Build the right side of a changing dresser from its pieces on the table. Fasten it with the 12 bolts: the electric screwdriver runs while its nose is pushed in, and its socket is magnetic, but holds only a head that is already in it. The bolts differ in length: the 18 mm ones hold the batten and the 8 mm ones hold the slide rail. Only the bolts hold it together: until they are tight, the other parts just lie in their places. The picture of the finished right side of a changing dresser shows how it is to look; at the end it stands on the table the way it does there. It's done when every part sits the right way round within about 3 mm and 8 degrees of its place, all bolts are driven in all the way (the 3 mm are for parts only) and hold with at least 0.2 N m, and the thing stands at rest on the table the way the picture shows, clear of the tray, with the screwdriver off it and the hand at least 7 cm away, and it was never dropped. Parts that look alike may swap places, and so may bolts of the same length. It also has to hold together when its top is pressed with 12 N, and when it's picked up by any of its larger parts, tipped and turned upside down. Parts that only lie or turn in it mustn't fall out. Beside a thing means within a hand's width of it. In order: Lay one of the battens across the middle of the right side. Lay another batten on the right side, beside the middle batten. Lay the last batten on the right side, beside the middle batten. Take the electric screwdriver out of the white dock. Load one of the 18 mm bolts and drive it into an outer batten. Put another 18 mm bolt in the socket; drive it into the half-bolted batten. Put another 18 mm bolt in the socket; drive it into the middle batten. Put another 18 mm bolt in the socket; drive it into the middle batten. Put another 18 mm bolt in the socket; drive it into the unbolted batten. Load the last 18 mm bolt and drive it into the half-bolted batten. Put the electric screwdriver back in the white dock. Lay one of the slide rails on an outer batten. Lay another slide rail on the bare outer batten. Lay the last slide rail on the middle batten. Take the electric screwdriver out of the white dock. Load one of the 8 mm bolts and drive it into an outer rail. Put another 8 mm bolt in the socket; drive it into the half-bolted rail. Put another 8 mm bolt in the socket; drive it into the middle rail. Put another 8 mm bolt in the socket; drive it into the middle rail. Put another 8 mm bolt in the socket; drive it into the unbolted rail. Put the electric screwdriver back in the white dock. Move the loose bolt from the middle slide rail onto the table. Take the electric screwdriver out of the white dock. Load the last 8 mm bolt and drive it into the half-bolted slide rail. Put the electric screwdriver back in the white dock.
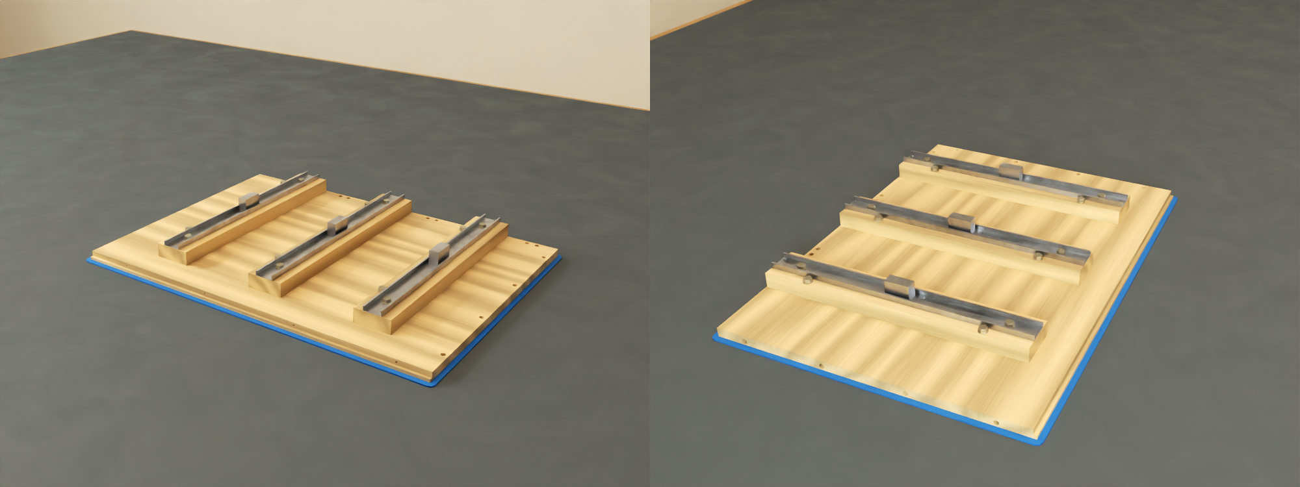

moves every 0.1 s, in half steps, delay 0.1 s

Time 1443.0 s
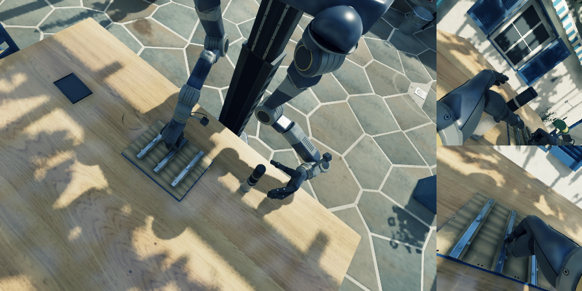C563 R491717346513599489434500425000t514541624i517549625m506544570r490540562l479539556e525667447 L579681307402493517516513598096t515512623i521394624m504394625r487393621l472396602e579671372

R499494503
R501492502
R501494502
R501496502t501504499l500500501
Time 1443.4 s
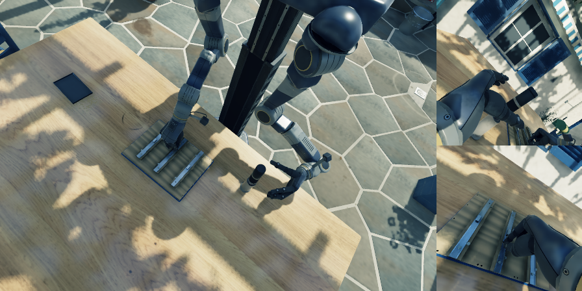C563 R491716346513599489434500425000t514542624i517549625m506544568r490541560l479540554e525667447 L579682307402493517516513598096t515512623i521394624m504394625r487393621l472396602e579671372

hold
Rm500500501r500500501
Ri500497499
hold
R499498503t501503499m500500501l501500501
Rr500500501
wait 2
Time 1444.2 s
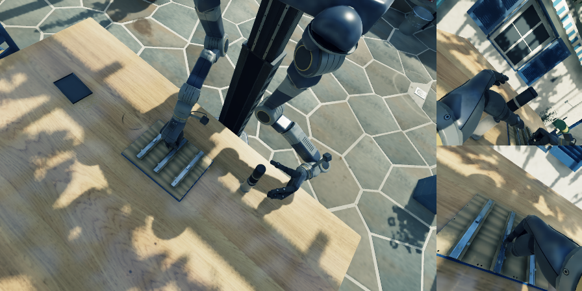C563 R491716346513599489434500425000t514542624i517550625m506544569r490541562l479540556e525667447 L579681307402493517516513598096t515512623i521394624m504394625r487393621l472396602e579671372

Rl500499500
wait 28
Rt501500500i500501500m500500502r500500501l500500501
Rt501495500i499507500m500500504r500500502l500500502
Rt501492500i498513501m500500505l500499502
Ri498510500m500500503r500500502l500500502
Ri499505500r500500502l500500502
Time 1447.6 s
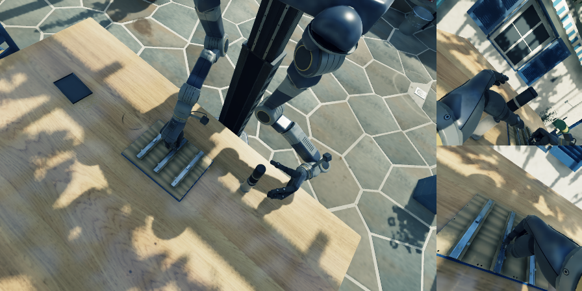C563 R491716346513599489434500425000t515538624i516555625m506544573r490541564l479539558e525667447 L579682307402493517516513598096t515512623i521394624m504394625r487393621l472396602e579671372

hold
Rr500499501
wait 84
R501502502
R501506502
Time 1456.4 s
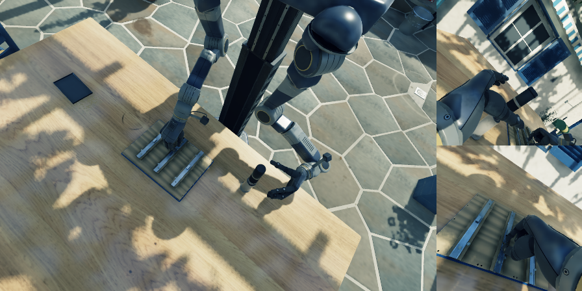C563 R491716346513599489434500425003t515534624i516560625m506544574r490540566l479539560e525667447 L579682307402493517516513598096t515512623i521394624m504394625r487393621l472396602e579671372

R501506502
R501506502
R501506502
hold
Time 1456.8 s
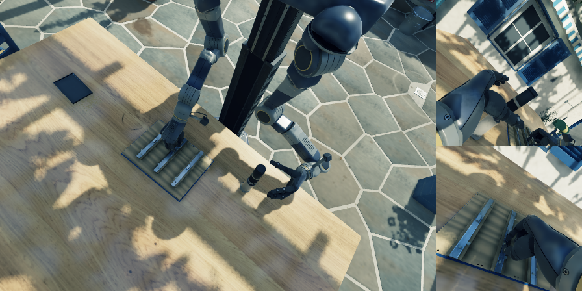C563 R491717346513599489434500425003t515534624i516560625m506544574r490540566l479539560e525667447 L579682307402493517516513598096t515512623i521394624m504394625r487393621l472396602e579671372

R501502502
Rt499503500i500496500
Rt499504500
R501504502t499500500i500499500
Rt500509497i501492497m500500499r500500499l500500499
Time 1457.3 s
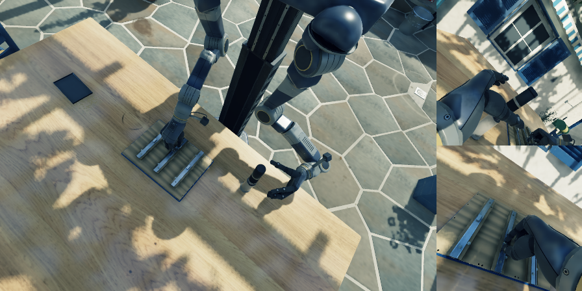C563 R491717346513599489434500425001t515535624i516557626m506544574r490540566l479539560e525667447 L579681307402493517516513598096t515512623i521394624m504394625r487393621l472396602e579671372

Rt501516495i503484494m500500497r500500497l500500497
Rt502522492i504480491l501500497
Rm500500497r500500497
Rm500500497r500500497l501501498
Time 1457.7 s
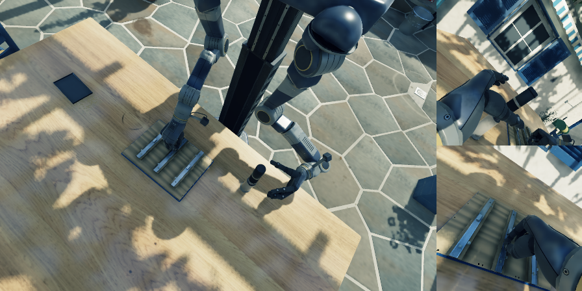C563 R491717346513599489434500425000t515543622i517549623m506544572r490540563l479539557e525667447 L579682307402493517516513598096t515512623i521394624m504394625r487393621l472396602e579671372

Rt502512495i502488495m500500497l500500498
Rt502510496i502491496m500500497r500500497l500500498
Rt502508497i501492497m500500497r500500497l500500498
R501502504t502506498i501494498m500500497l500501498
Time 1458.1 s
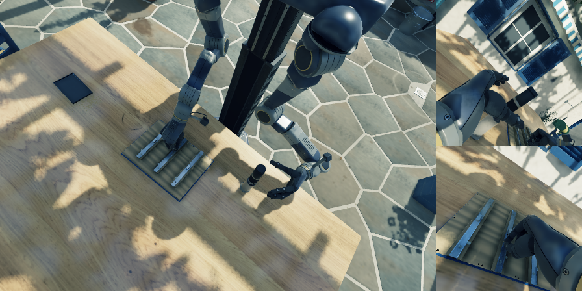C563 R491717346513599489434500425000t514543622i517549623m506544568r491540560l479539555e525667447 L579681307402493517516513598096t515512623i521394624m504394625r487393621l472396602e579671372

R504502505t502504499i501496499m500500497r499501498l500501498
R504502505t501503499i500497499m500500497l500501498
R505502507t501502500i500499500m500501498
R505502509t501500500i500501500m500501500r500502500l500501500
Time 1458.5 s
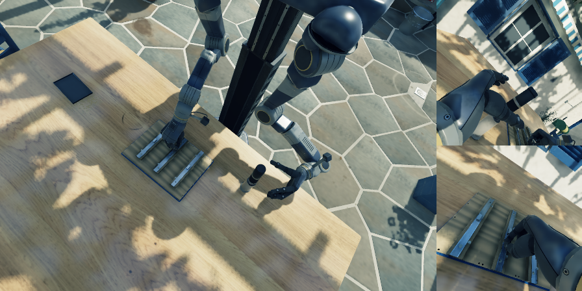C563 R491717346513599489434500425000t515542623i517550624m506544565r490541558l479541552e526666447 L579681307402493517516513598096t515512623i521394624m504394625r487393621l472396602e579671372

R505502509t501499500i500501500m500500502r500501501l500500501
R505502507t501499500i500501500m500499503r500500502l500499503
R505502507t500499501i499501501m500499504r500499503
R505502507t500502500i500499500l501499502
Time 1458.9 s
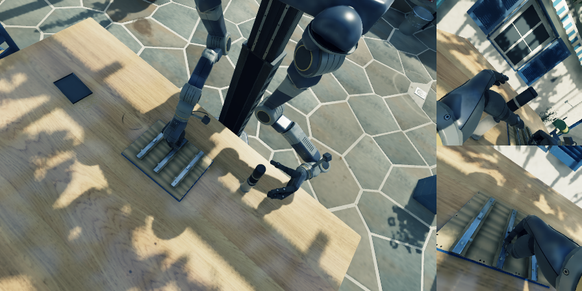C563 R492717348513599489434500425000t515541623i517551624m506544566r490542558l478541553e528666448 L579681307402493517516513598096t515512623i521394624m504394625r487393621l472396602e579671372

R505502507i500497499m500500501r500500501
R505502507t500501499i500499499
R505502507t501500500i500501500
Rt501499501i500502501m500500501
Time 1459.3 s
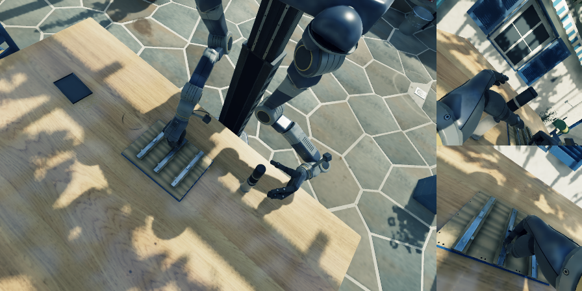C563 R493717349513599489434500425000t515541623i517550624m506544568r490541561l479540555e529665449 L579681307402493517516513598096t515512623i521394624m504394625r487393621l472396602e579671372

R504502505r500500501l500500501
hold
R501502504
hold
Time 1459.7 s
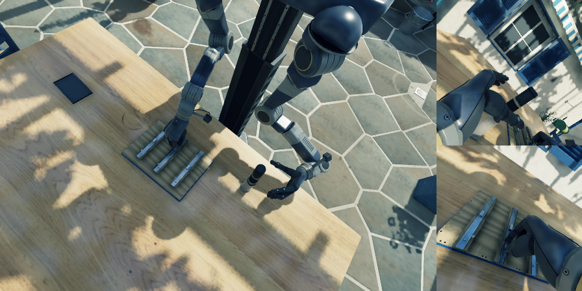C563 R494717349513599489434500425000t515541624i517552625m506544569r490541561l479540556e530665449 L579681307402493517516513598096t515512623i521394624m504394625r487393621l472396602e579671372

Rt500499500r500500499l500500499
Rt500498500i500502500
Rt500496500i500504500
hold
Ri499504500
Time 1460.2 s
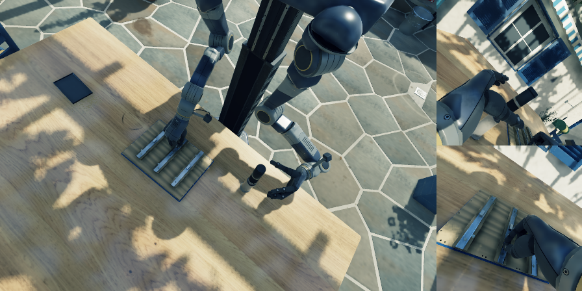C563 R494717349513599489434500425000t515538624i517553624m506544569r490541561l478540555e530665449 L579681307402493517516513598096t515512623i521394624m504394625r487393621l472396602e579671372

R501500502
hold
hold
hold
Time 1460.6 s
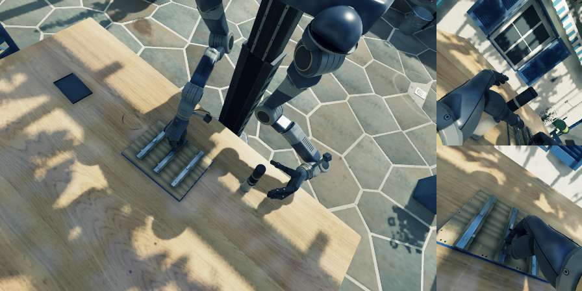C563 R494718349513599489434500425000t515537624i516556624m506544569r490541561l478540555e530665449 L579681307402493517516513598096t515512623i521394624m504394625r487393621l472396602e579671372

hold
R501498502
R501494502
R501488502t500500499
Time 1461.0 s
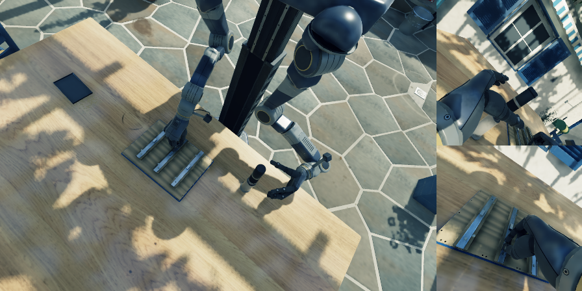C563 R494717350513599489434500425000t515537624i516556624m506544569r490541561l478540555e530664449 L579681307402493517516513598096t515512623i521394624m504394625r487393621l472396602e579671372

R500480500
R501474502t500499500i500501501m500500502r500500502l500500502
R499472503t500498501i500502501r500499503
R501476504i500502501m500499503l500500503
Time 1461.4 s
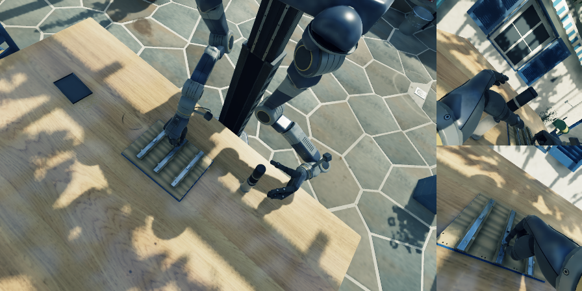C563 R494713349513599489434500425000t515536624i516557625m506544570r490541562l478540556e530664449 L579681307402493517516513598096t515512623i521394624m504394625r487393621l472396602e579671372

R501484502i499502500m500500502r500500502
Rm500500502r500500502l500500502
Rm500500502r500500502
Rr500500502
Rm500500501l501500501
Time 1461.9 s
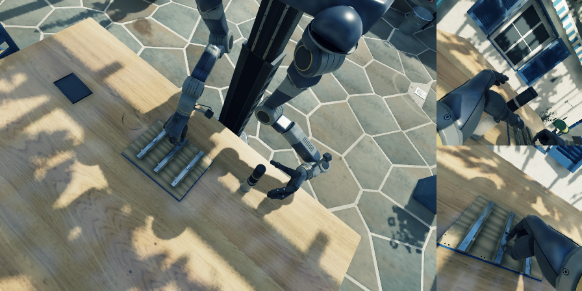C563 R494710350513599489434500425001t515535624i516559625m506543574r490540565l478540559e530665450 L579681307402493517516513598096t515512623i521394624m504394625r487393621l472396602e579671372

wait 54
Rt499496501i499506502
Rt499483503i498520503
Rt500466502i499535501
Rt500460498i499538497
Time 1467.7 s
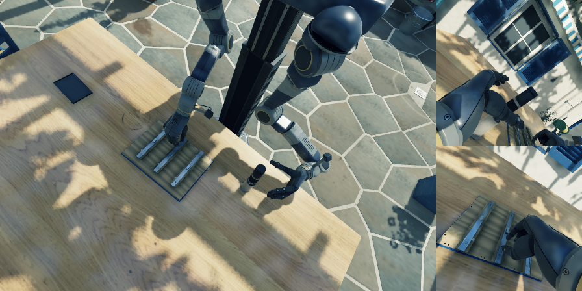C563 R494710350513599489434500425010t514530626i515566627m506544574r490540566l479540560e530665450 L579681307402493517516513598096t515512623i521394624m504394625r487393621l472396602e579671372

Rt501469495i501527495
Rt500484496
hold
hold
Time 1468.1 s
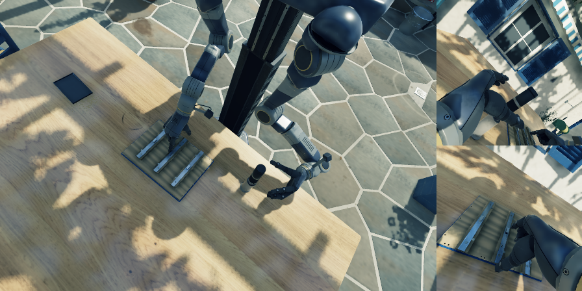C563 R494710350513599489434500425068t515490623i515602625m506544574r490540566l479540560e530665450 L579681307402493517516513598096t515512623i521394624m504394625r487393621l472396602e579671372

Rt500499500
Rt500510502i500495501
R499500503497500499500t500516501i500488501
R498498501496500495500t500515499
R499498503495498493500t500510495
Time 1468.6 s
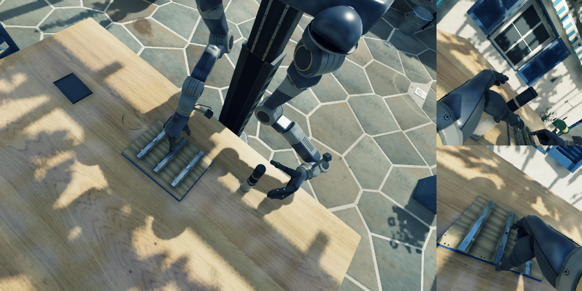C563 R494710350513598489434500425058t515497625i515596627m506544574r490540566l479540560e530664450 L579682307402493517516513598096t515512623i521394624m504394625r487393621l472396602e579671372

R499498503494498494500t501509488i500494490
R499500503494498494500t501511484i500491485
R497498503493498492500t501510487i501490483
R499498503493498492500t501513493i501490490
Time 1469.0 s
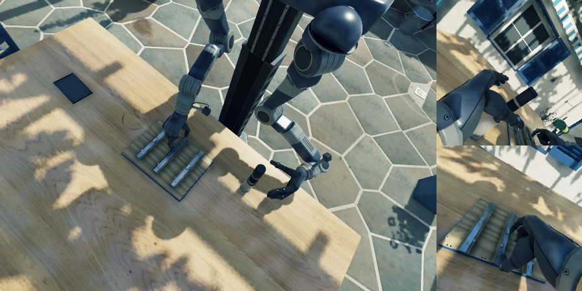C563 R494710349518597485435500424036t516512614i515583618m506544574r490540566l479540560e530664450 L579681307402493517516513598096t515512623i521394624m504394625r487393621l472396602e579671372

R501498502493498492500i502489496
R499500503493498492500t501511499i501490499
R497500503494500494500i502488500
R501504502496500495500i501495500
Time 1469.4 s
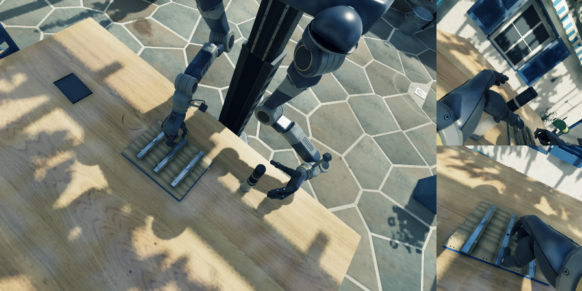C563 R494710349525595480436500423017t517525607i517570608m506544574r490540566l479540560e531664451 L579681307402493517516513598096t515512623i521394624m504394625r487393621l472396602e579671372

R503508501496498495500t501502500i501495500
R502516499t500499500i500497499
R502522499t500504497i501489495m500500498r500500498l500500498
R504524499t501514493i503482490m500500497r500500497
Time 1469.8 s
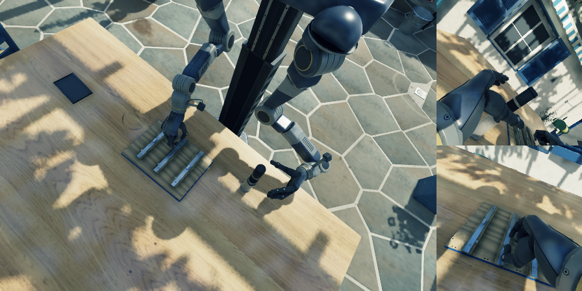C563 R494712349528593477437500422008t518530606i518563608m506543574r490540566l479540560e530664452 L579681307402493517516513598096t515512623i521394624m504394625r487393621l472396602e579671372

R504524499t502518491i504482490m500500497r500500497l500500497
R504518499t502513495i502492496m500500497r500500497
R502512499t499495503i498511506m500500503r500500502l500500502
Ri498510505m500500502r500500502l500499502
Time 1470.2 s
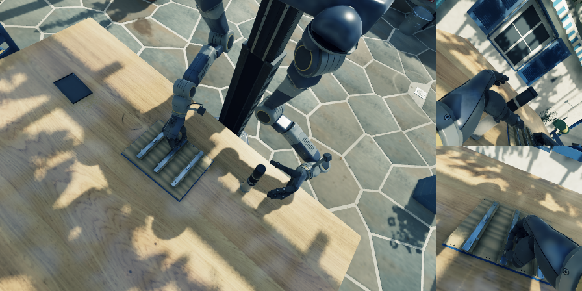C563 R495717349528593477437500422000t518539602i520551603m506543571r490540563l479540557e530664452 L579681307402493517516513598096t515512623i521394624m504394625r487393621l472396602e579671372

Rt499493504m500500502l500500502
R501500502m500500501r500500501l500500501
R501500502r500500501
hold
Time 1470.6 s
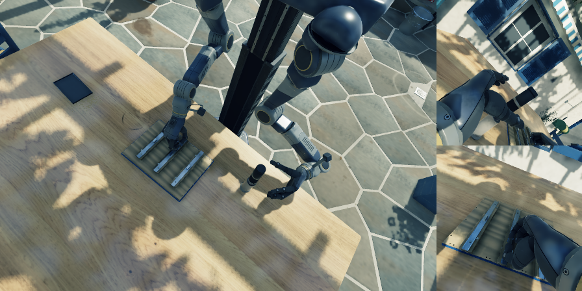C563 R495718348528593477437500423004t517533606i518560607m506543573r490540565l479539559e530664452 L579681307402493517516513598096t515512623i521394624m504394625r487393621l472396602e579671372

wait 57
R501504502
R501510502
R499514503
R498514501
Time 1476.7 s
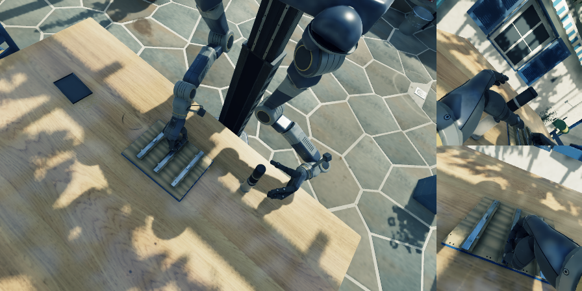C563 R495719348528593477437500423004t517533606i518561608m506543574r490540566l479539559e530664452 L579681307402493517516513598096t515512623i521394624m504394625r487393621l472396602e579671372

R500512500
R501508502
R501506502
R501504502
